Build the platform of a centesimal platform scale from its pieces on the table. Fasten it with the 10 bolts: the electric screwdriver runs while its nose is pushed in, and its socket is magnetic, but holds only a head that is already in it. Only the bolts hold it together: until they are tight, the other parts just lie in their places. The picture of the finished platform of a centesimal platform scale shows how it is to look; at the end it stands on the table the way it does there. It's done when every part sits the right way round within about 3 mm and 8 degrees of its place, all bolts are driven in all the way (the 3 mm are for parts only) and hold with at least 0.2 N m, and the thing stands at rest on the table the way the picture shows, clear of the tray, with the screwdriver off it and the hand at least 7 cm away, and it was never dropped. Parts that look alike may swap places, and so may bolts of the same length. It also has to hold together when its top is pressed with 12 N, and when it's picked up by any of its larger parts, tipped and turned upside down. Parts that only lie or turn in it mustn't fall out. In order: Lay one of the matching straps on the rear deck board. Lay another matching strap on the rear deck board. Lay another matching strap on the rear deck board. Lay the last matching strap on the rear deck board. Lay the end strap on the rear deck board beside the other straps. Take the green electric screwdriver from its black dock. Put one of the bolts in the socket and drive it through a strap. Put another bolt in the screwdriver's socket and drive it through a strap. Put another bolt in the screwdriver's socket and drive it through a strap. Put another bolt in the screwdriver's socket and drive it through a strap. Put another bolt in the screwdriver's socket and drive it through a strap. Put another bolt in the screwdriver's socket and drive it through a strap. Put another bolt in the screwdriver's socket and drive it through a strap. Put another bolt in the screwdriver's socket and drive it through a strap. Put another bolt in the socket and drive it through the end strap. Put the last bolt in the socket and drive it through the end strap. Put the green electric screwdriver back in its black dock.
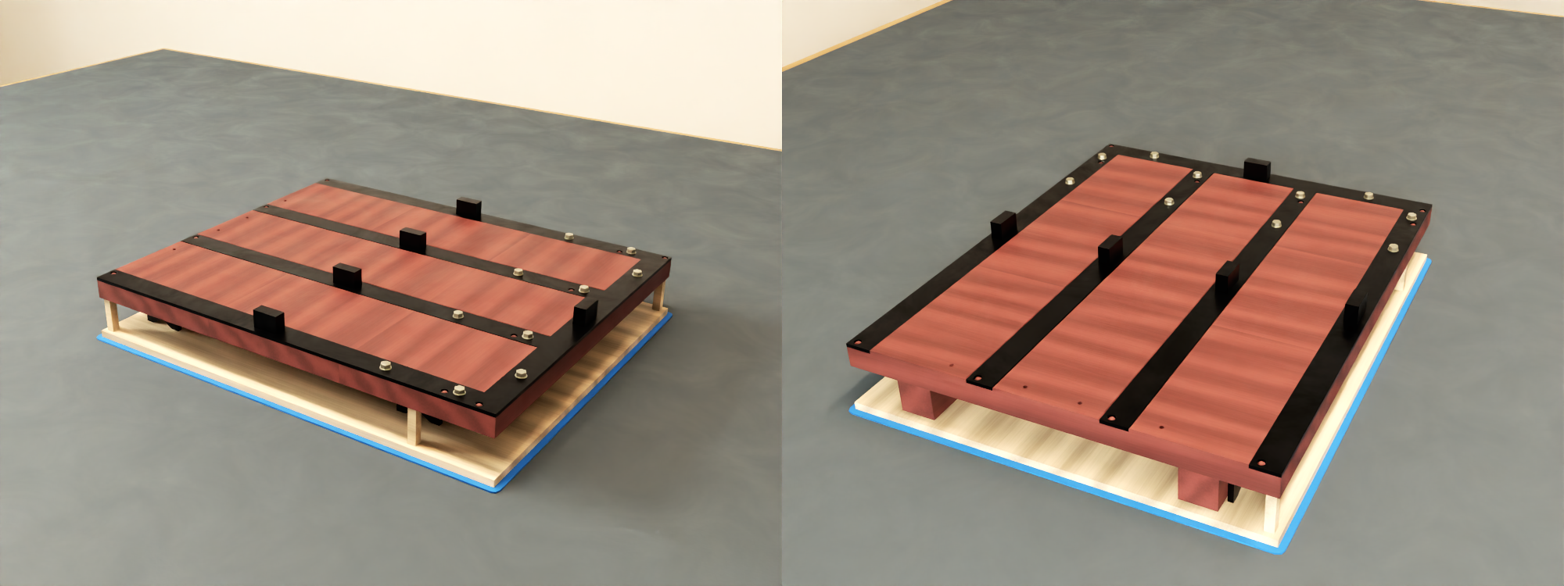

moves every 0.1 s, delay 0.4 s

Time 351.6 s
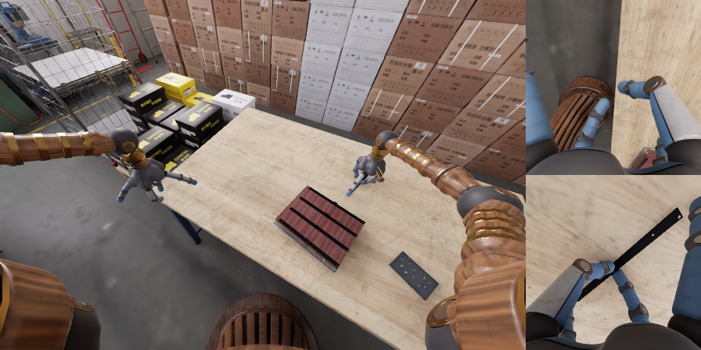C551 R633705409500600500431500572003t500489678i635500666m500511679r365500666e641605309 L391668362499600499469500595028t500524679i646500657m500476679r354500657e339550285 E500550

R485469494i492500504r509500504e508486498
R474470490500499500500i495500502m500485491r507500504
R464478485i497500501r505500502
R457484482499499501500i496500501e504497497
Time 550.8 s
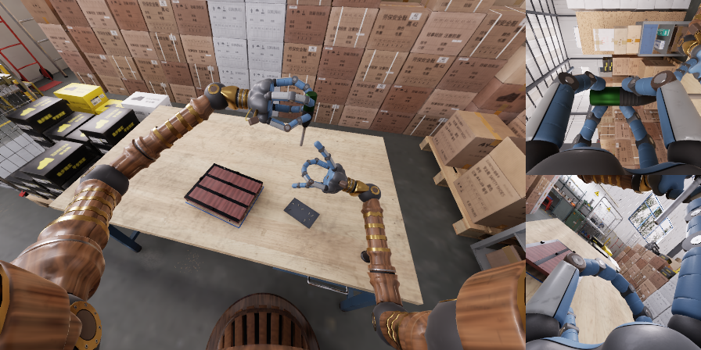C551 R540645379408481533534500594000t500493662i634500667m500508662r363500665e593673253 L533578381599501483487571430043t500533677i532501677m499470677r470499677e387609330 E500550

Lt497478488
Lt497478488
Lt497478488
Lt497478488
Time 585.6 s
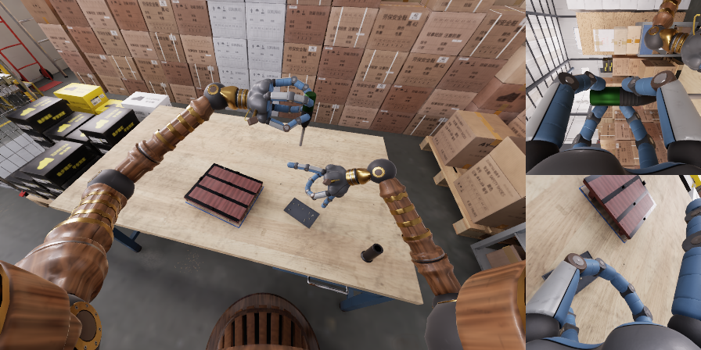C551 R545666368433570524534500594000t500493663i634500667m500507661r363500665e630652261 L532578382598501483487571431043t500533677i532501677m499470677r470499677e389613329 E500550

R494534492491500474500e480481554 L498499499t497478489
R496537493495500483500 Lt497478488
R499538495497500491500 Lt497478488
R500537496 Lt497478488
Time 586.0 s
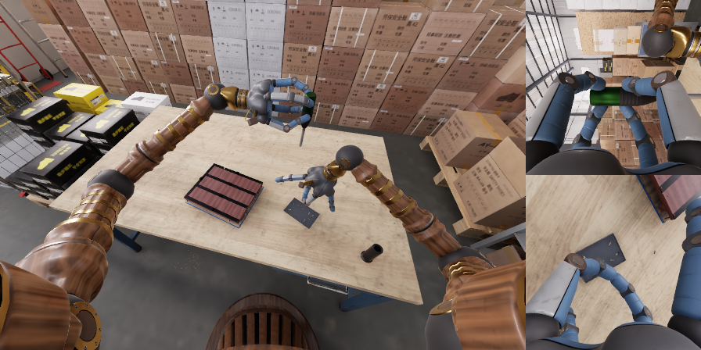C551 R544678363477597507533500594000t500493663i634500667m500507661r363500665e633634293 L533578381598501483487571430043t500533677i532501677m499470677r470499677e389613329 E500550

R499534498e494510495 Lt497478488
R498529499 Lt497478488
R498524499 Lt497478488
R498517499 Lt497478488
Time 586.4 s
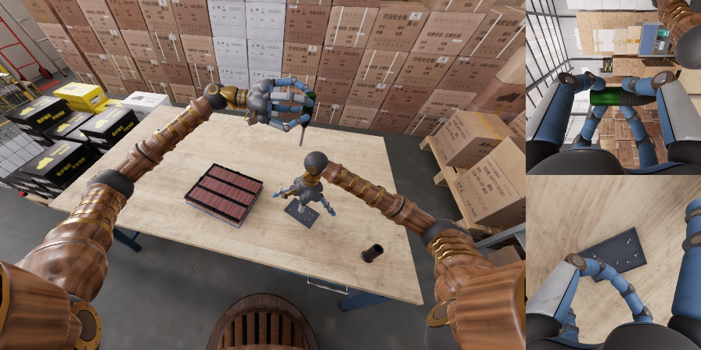C551 R544694361500600500534500594000t500493663i634500667m500507661r363500665e627635299 L532578381598501482487571430043t500533677i532501677m499470677r470499677e389613328 E500550

R499509499 Lt497478488
Lt497478488
Rr497500498 Lt497478488
Rt500498500i503500497m500502501r495500496 Lt497478488
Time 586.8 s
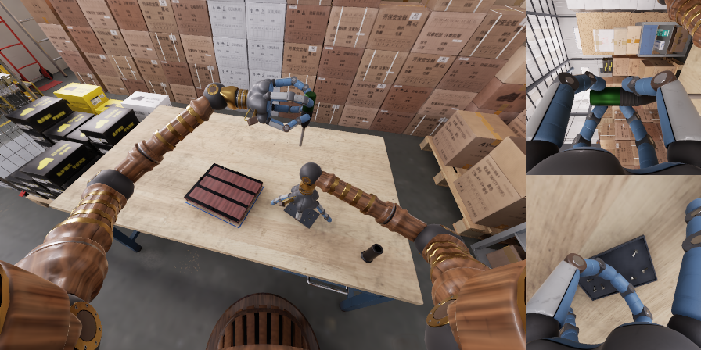C551 R543706361500600499534501594000t500493663i634500667m500507661r363500665e626638298 L532578381598501483487571430043t500533677i532501677m499470677r470499677e389613329 E500550

Rt500494500i509500493m500506501r495500496 Lt497478488
Rt500493500i511500491m500507501r494500494 Lt497478488
Rm500506501 Lt497478488
Rr496500496 Lt497478488
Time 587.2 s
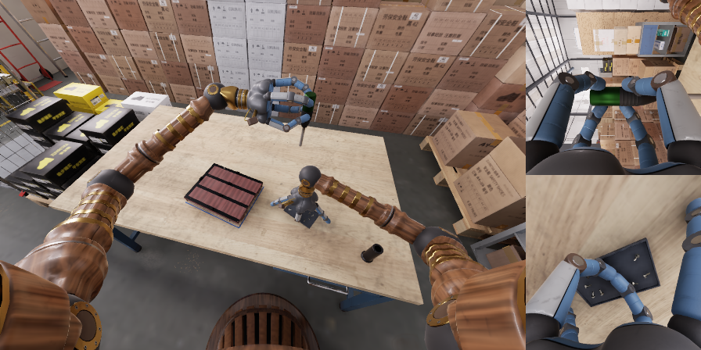C551 R543709361500600500534500594000t500493663i635500667m500507661r362500665e625639297 L532578381598501483487571430043t500533677i532501677m499470677r470499677e389613329 E500550

Rr497500497 Lt497478488
Rr497500497 Lt497478488
R500498499 Lt497478488
R500492499500499500500r497500497 Lt497478488
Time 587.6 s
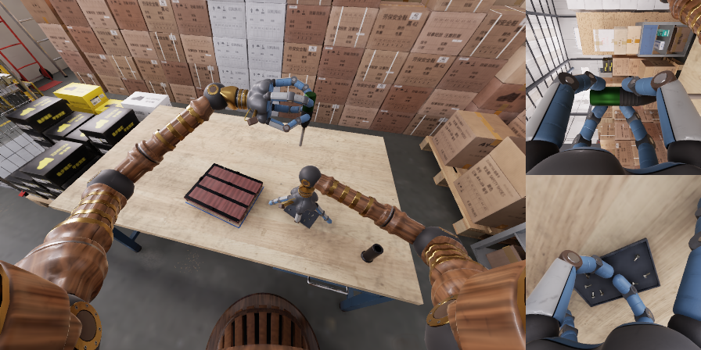C551 R543709361500600500534500594008t500486663i644500659m500513662r358500661e625639297 L532578381598501483487571430043t500533677i532501677m499470677r470499677e389613329 E500550

R501486499500496500500r497500497 Lt497478488
R503484499500488500500r497500497e508485509 Lt497478488
R505485499500481500500 Lt497478488
R506486499500479500500 Lt497478488
R505488499500480500500 Lt497478488
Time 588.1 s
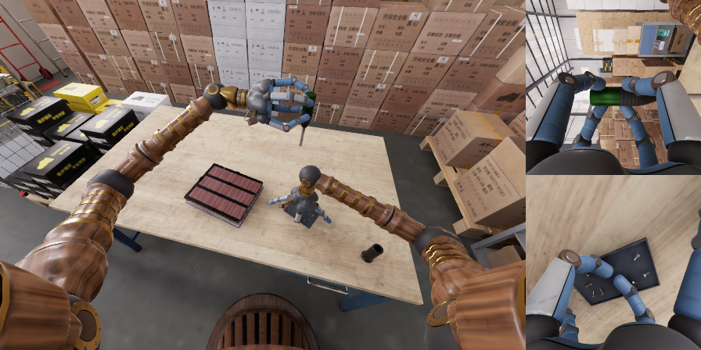C551 R543706361500600500532500595010t500485663i646500657m500515663r361500664e626638297 L532578381598501483487571430043t500533677i532501677m499470677r470499677e389613329 E500550

R503491499500485500500r494500495 Lt497478488
R501495499500491500500 Lt497478488
R501497500500496500500 Lt497478488
Rr495500496 Lt497478488
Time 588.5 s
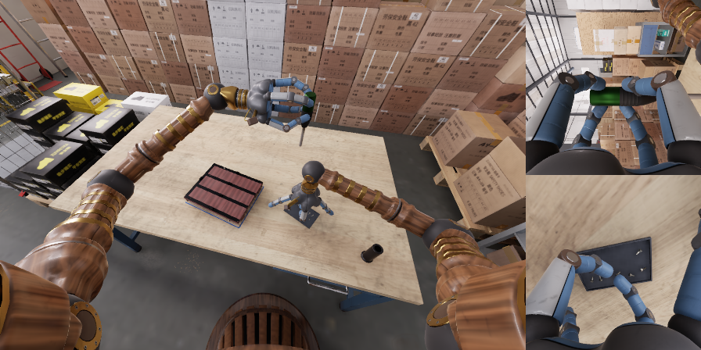C551 R545701361500600500509500600010t500485663i646500657m500515663r363500665e630632300 L532578381598501483487571430043t500533677i532501677m499470677r470499677e389613328 E500550

Rr495500496 Lt497478489
Rr495500496 Lt497478489
Rr496500496 Lt497478488
Lt497478488
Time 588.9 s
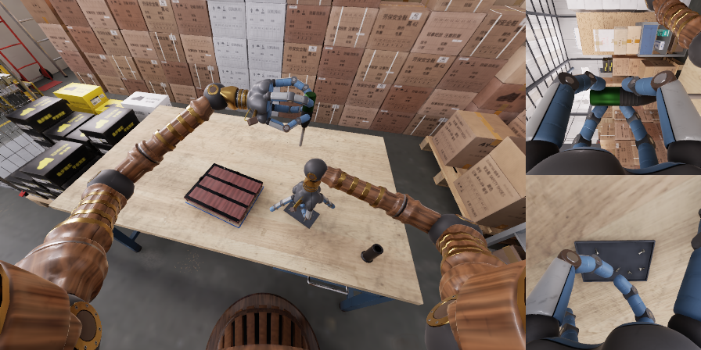C551 R546699361500600500492500600010t500485663i646500657m500515663r361500663e632628301 L532578381598501483487571430043t500533677i532501677m499470677r470499677e389613329 E500550

Lt497478488
Lt497478488
Lt497478488
Lt497478488
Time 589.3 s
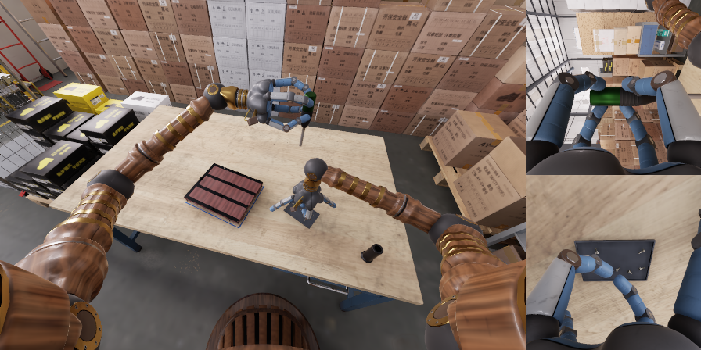C551 R547699361500600500493500600010t500485663i646500657m500515663r356500659e632628301 L532578381598501483487571430043t500533677i532501677m499470677r470499677e389613328 E500550

Lt497478488
Lt497478488
Lt497478488
Lt497478488
Lt497478488
Lt497478488
Lt497478488
Lt497478488
Lt497478488
Lt497478488
Lt497478488
Lt497478488
Lt497478488
Lt497478488
Lt497478488
Lt497478488
Lt497478488
Lt497478488
Lt497478489
Lt497478489m519534478
Lt497478488
Lt497478488
Lt497478488
Lt497478488
Lt497478488
Lt497478488
Lt497478488
Lt497478488
Lt497478488
R499499499500496500500e500495505 Lt497478488
R499499499500489500500 Lt497478488
R499499500500482500500 Lt497478488
R499499501500476500500 Lt497478488
R498500501500471500500 Lt497478488
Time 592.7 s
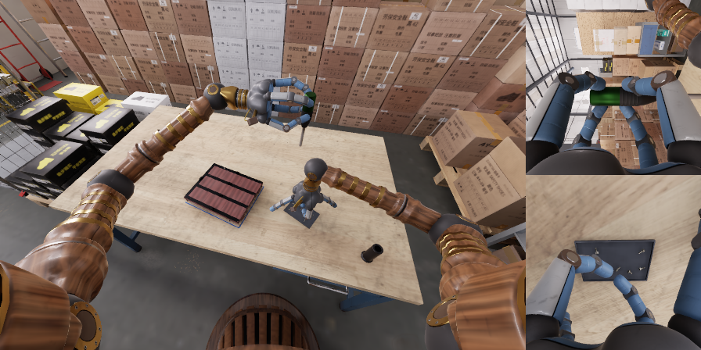C551 R546699361500600500490500600010t500485663i646500657m500515663r354500658e632627302 L532578381598501483487571430043t500533677i532501677m499470677r470499677e389613329 E500550

R499499501500468500500e503479514 Lt497478488
R499499502500468500500 Lt497478488
R499499501500468500500 Lt497478488
R498499501500468500500 Lt497478488
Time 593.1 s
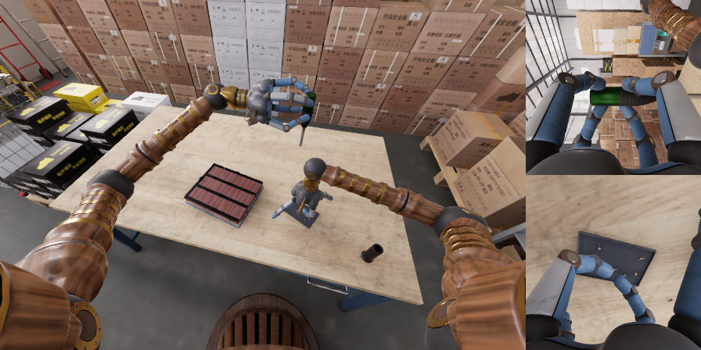C551 R546699361500600500456500590010t500485663i646500657m500515663r354500657e634621306 L532578381598501483487571430043t500533677i532501677m499470677r470499677e389613328 E500550

R499499501500468500500e500481513 Lt497478488
R498499501500468501500 Lt497478488
R498499502500468501500 Lt497478488
R499499502500468500500 Lt497478488
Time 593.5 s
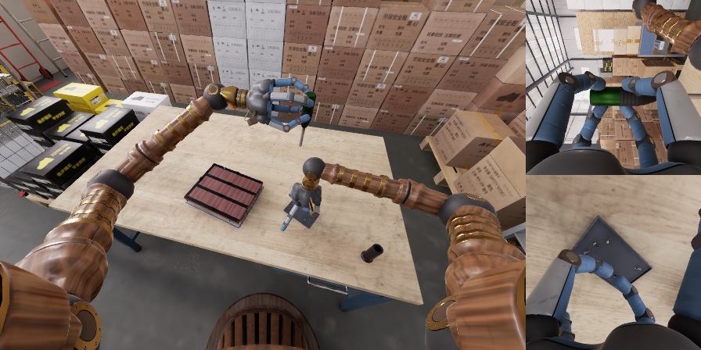C551 R546699362501600500418501557010t500485663i646500657m500515663r354500657e635613311 L532578381598501483487571430043t500533677i532501677m499470677r470499677e389613328 E500550

R499499502500468500500 Lt497478488
R499499501500468500500e496482512 Lt497478488
R499499501500467500500 Lt497478488
R498498502500467500500 Lt497478488
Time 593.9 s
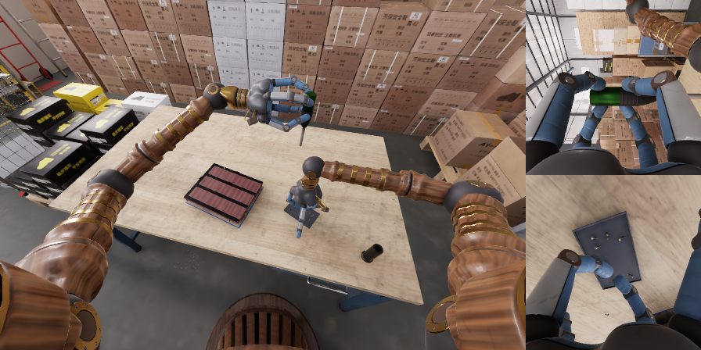C551 R545699363500600500401500516010t500485663i646500657m500515663r354500657e635607314 L532578381598501483487571430043t500533677i532501677m499470677r470499677e389613328 E500550

R498499501500468500500 Lt497478488
R499499501500468500500 Lt497478488
R499499501500468500500e496485509 Lt497478488
R498499501500468501500 Lt497478488
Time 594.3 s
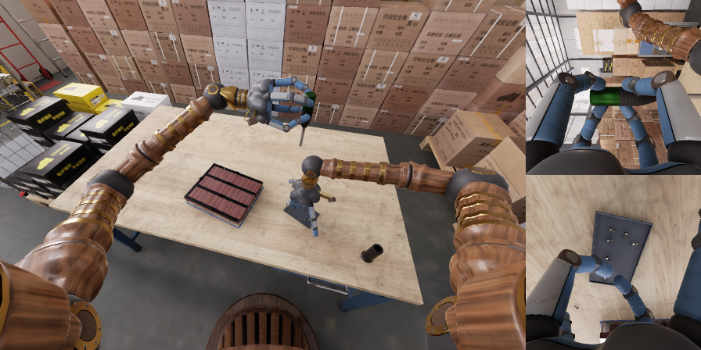C551 R545699365500600500406500466010t500485663i646500657m500515663r354500657e634599319 L532578381598501483487571430043t500533677i532501677m499470677r470499677e389613328 E500550

R499499502501469500500 Lt497478488
R499499502501472500500 Lt497478488
R499499501500476500500 Lt497478488
R499499500500481500500e495492506 Lt497478488
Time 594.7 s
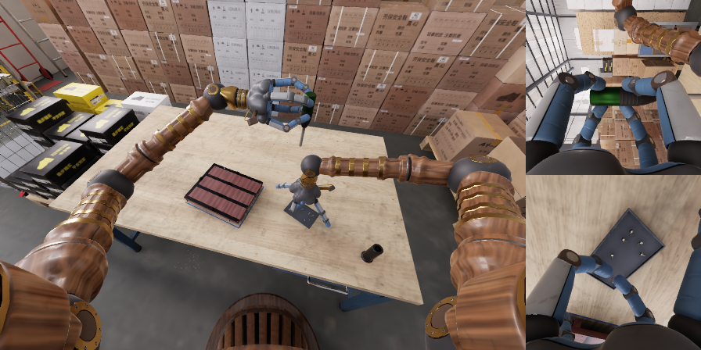C551 R544699365501600500434500425010t500485663i646500657m500515663r354500657e632593323 L532578381598501483487571430043t500533677i532501677m499470677r470499677e389613328 E500550

R499499500500485500500 Lt497478488
R499498500500490500500 Lt497478488
R500498499500496500500 Lt497478488
Lt497478488
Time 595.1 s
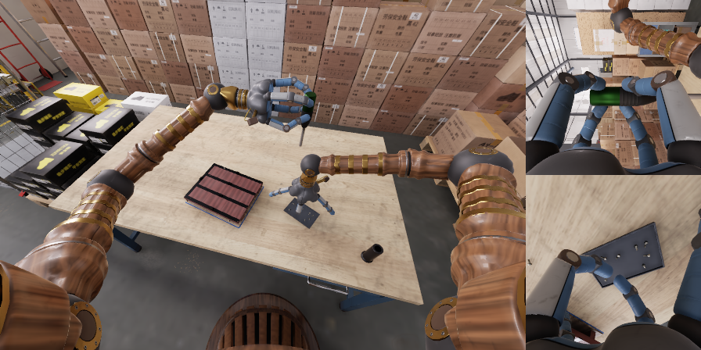C551 R544699367500600500473500404010t500485663i646500657m500515663r354500657e631587326 L532578381598501483487571430043t500533677i532501677m499470677r470499677e389613328 E500550

Lt497478488
Lt497478488
Lt497478488
Lt497478488
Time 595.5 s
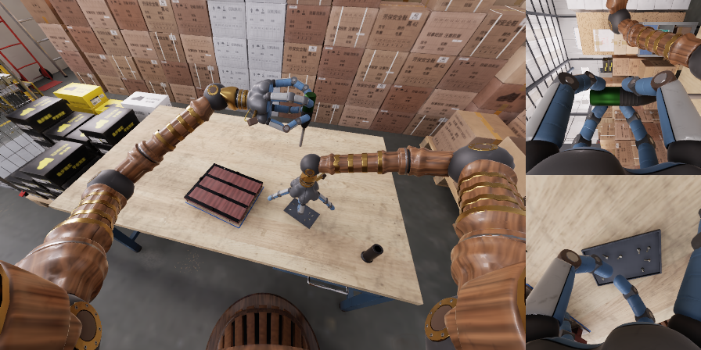C551 R544699367500600500482500402010t500485663i646500657m500515663r354500657e630586326 L532578381598501483487571430043t500533677i532501677m499470677r470499677e389613328 E500550

Lt497478488
Lt497478488
Lt497478488
Lt497478488
Lt497478488
Lt497478488
Lt497478488
Lt497478488
Lt497478488
Lt497478488
Lt497478488
Lt497478488
Lt497478488
Lt497478488
Lt497478488
Lt497478488
Lt497478488
Lt497478488
Lt497478488
Lt497478488
Lt497478488
Lt497478488
Lt497478488
Lt497478488
Lt497478488
Lt497478488
Lt497478488
Lt497478488
Lt497478488
Lt497478488
Lt497478488
Lt497478488
Lt497478488
Lt497478488
Lt497478488
Lt497478488
Lt497478488
Lt497478488
Lt497478488
Lt497478488
R500502498 Lt497478488
R503509497 Lt497478488
R506515497 Lt497478488
R507517498 Lt497478488
R505515499 Lt497478488
R502511499 Lt497478488
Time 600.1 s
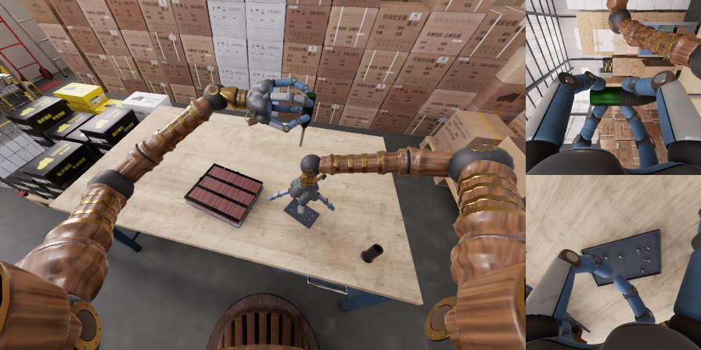C551 R545701366500600500482500402010t500485663i646500657m500515663r354500657e631587326 L532578381598501483487571430043t500533677i532501677m499470677r470499677e389613328 E500550

R501508498 Lt497478488
R500506498 Lt497478488
R499504499 Lt497478488
R499502499 Lt497478488
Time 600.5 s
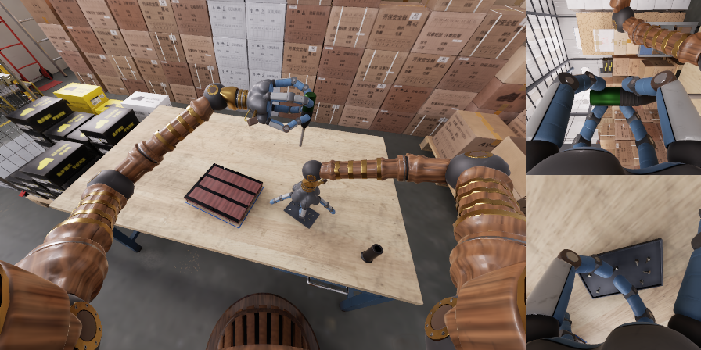C551 R547707366500600500482500402010t500485663i646500657m500515663r354500657e631591324 L532578381598501483487571430043t500533677i532501677m499470677r470499677e389613328 E500550

Rt500499501 Lt497478488
Rt500503501m500497501 Lt497478488
Rt500504501m500496501 Lt497478488
Rt500504501 Lt497478488
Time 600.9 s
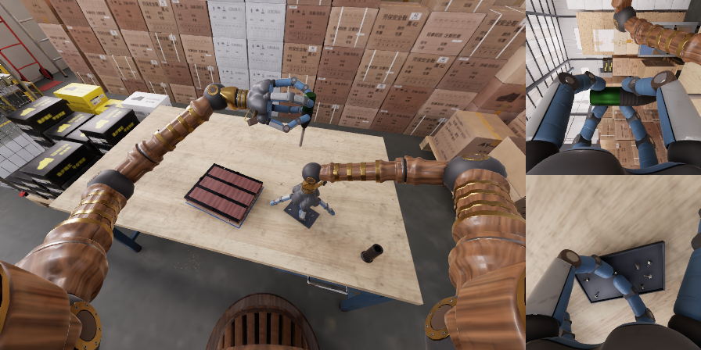C551 R547709366500600500482500402009t500486662i646500657m500514662r354500657e631592324 L532578381598501483487571430043t500533677i532501677m499470677r470499677e389613328 E500550

Rt500504501m500496501 Lt497478488
Rt500504501m500496501 Lt497478488
Rt500499501m500501501 Lt497478488
R500502499t500501500i497500503m500498499r503500503 Lt497478488
Ri495500505r506500505 Lt497478488
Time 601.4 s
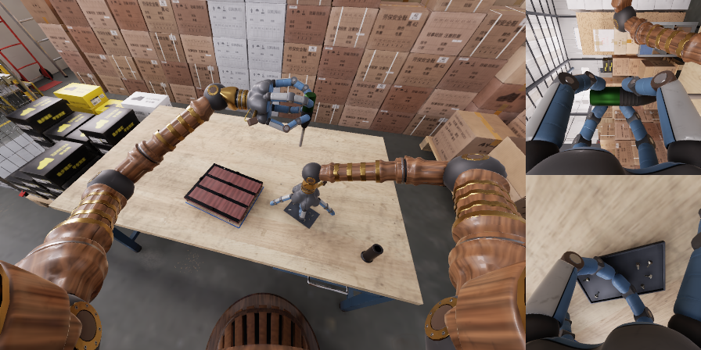C551 R547709366500600500482500402000t500490662i646500657m500510662r354500657e631592324 L532578381598501483487571430043t500533677i532501677m499470677r470499677e389613328 E500550

R500500499i493500506r507500506 Lt497478488
R500498499r507500505 Lt497478488
R499495498i497500502r506500504 Lt497478488
R499493498i497500502r504500503 Lt497478488
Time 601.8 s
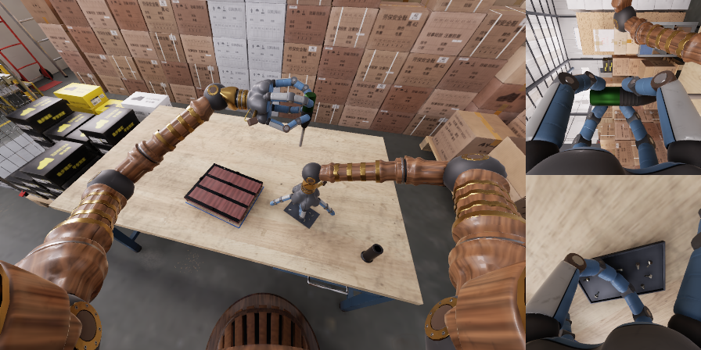C551 R547709366500600500482500402000t500493661i645500658m500507661r355500658e631592324 L532578381598501483487571430043t500533677i532501677m499470677r470499677e389613328 E500550

R499491499i496500503r502500502 Lt497478488
R500490499e499493503 Lt497478488
R500492499 Lt497478488
R500495499 Lt497478488
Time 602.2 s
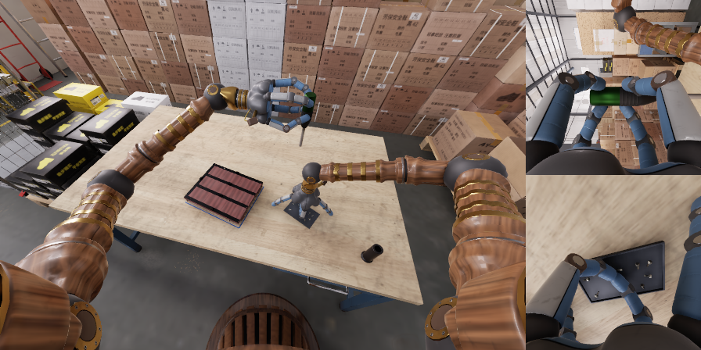C551 R547709366500600500482500402000t500493662i638500664m500507662r363500665e631592324 L532578381598501483487571430043t500533677i532501677m499470677r470499677e389613328 E500550

Rr501500500 Lt497478488
Lt497478488
R499500499 Lt497478488
Lt497478488
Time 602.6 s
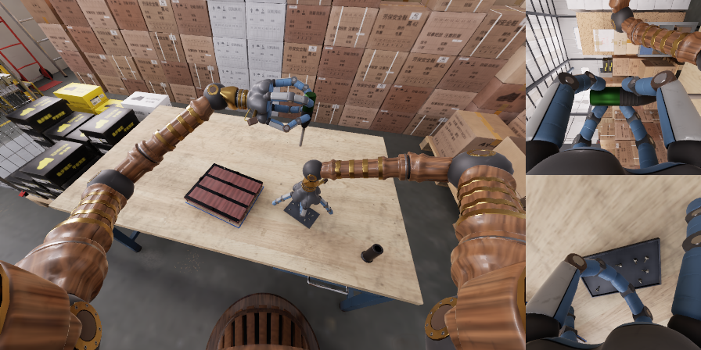C551 R547705366500600500482500402000t500493662i635500667m500507662r365500667e631589325 L532578381598501483487571430043t500533677i532501677m499470677r470499677e389613328 E500550

Lt497478488
Lt497478488
Lt497478488
Lt497478488
Lt497478488
Lt497478488
Lt497478488
Lt497478488
Lt497478488
Lt497478488
Lt497478488
Lt497478488
Lt497478488
R499497499t500504497m500493495 Lt497478488
R496492500t500509492i497500502m500485488r502500502 Lt497478488
R494489500t500508493i498500501m500488490r501500501 Lt497478488
R494488500t500501497i504500497m500496495r495500497 Lt497478488
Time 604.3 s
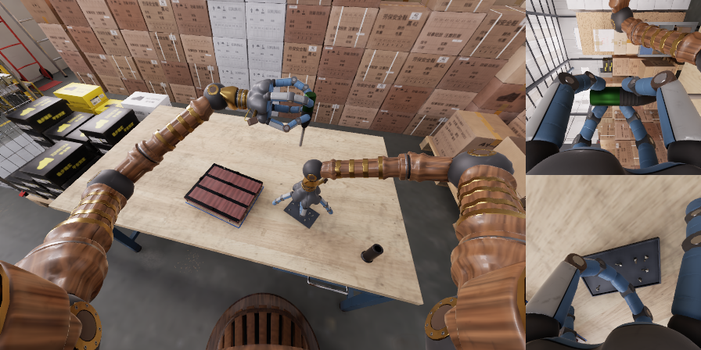C551 R547705366500600500482500402000t500493662i634500667m500507662r366500667e631589325 L532578381598501483487571430043t500533677i532501677m499470677r470499677e389613328 E500550

R494489500t500495501i511500491m500505501r489500492 Lt497478488
R496491500t500491502i513500490m500509502r488500490 Lt497478488
R498495500 Lt497478488
Rr497500497 Lt497478488
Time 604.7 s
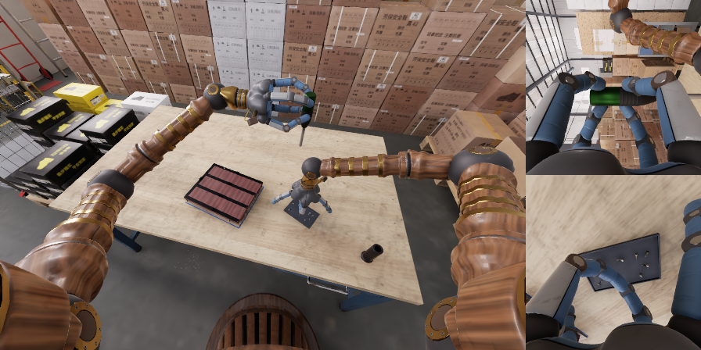C551 R545702366500600500482500402000t500494661i632500668m500506661r367500668e631588325 L532578381598501483487571430043t500533677i532501677m499470677r470499677e389613328 E500550

R499499499r497500497 Lt497478488
Rr497500497 Lt497478488
Rr497500497 Lt497478488
Rr497500497 Lt497478488
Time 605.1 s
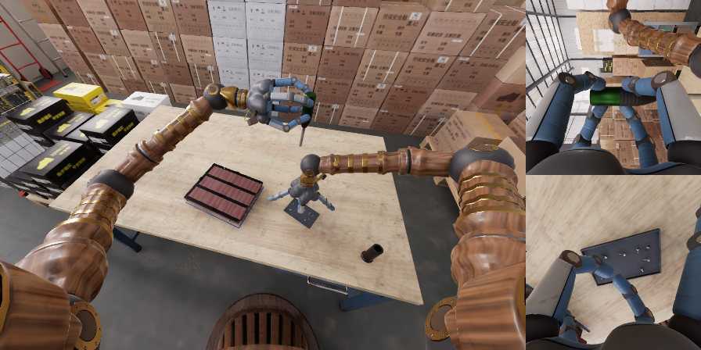C551 R544699367500600500482500402008t500486663i646500657m500513662r358500661e631586326 L532578381598501483487571430043t500533677i532501677m499470677r470499677e389613328 E500550

Rr497500497 Lt497478488
Rr497500497 Lt497478488
Rr497500497 Lt497478488
Rr497500497 Lt497478488
Lt497478488
Rr495500496 Lt497478488
Rr494500495 Lt497478488
Lt497478488
Rr495500496 Lt497478488
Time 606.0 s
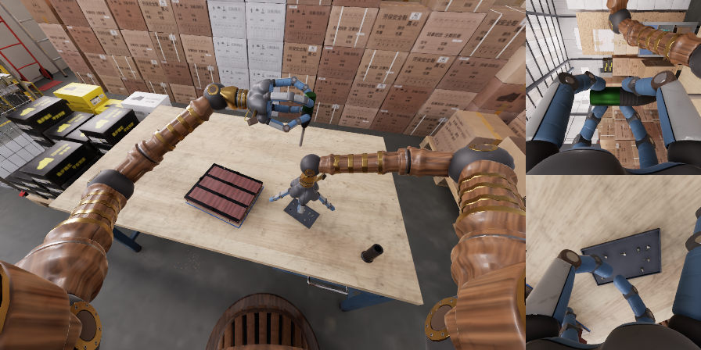C551 R544699366500600500482500402010t500485663i646500657m500514663r363500665e630586326 L532578381598501483487571430043t500533677i532501677m499470677r470499677e389613328 E500550

Rr495500496 Lt497478488
Rr495500496 Lt497478488
Rr497500497 Lt497478488
Lt497478488
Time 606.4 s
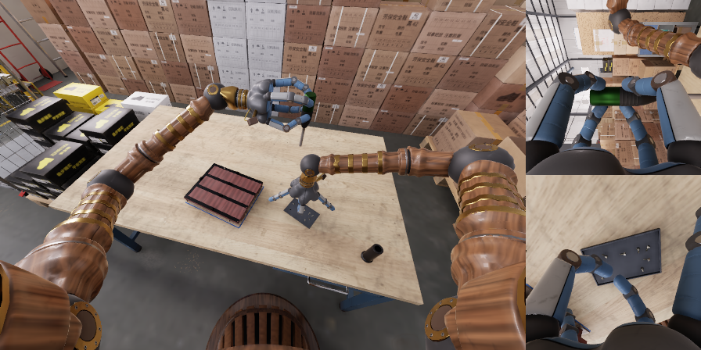C551 R544699366500600500482500402010t500485663i646500657m500514663r360500663e630586326 L532578381598501483487571430043t500533677i532501677m499470677r470499677e389613328 E500550

Lt497478488
Lt497478488
Lt497478488
Lt497478488
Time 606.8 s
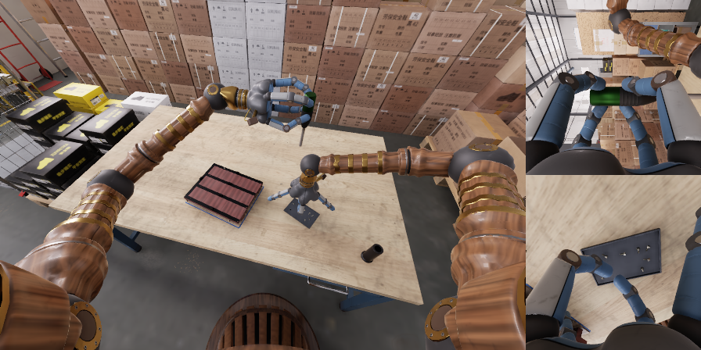C551 R544699366500600500482500402010t500485663i646500657m500514663r355500659e630586326 L532578381598501483487571430043t500533677i532501677m499470677r470499677e389613328 E500550

Lt497478488
Lt497478488
Lt497478488
Lt497478488
Lt497478488
Lt497478488
Lt497478488
Lt497478488
Lt497478488
Lt497478488
Lt497478488
Lt497478488
Lt497478488
Lt497478488
Lt497478488
Lt497478488
R500499499t500499500m500501500 Lt497478488
R507499494500496500500 Lt497478488
R515499488500490500500t500499500m500502500 Lt497478488
R521499483500486500500t500499500 Lt497478488
R524499481500485500500e517488487 Lt497478488
R521499485500487500500 Lt497478488
R515500489500491500500 Lt497478488
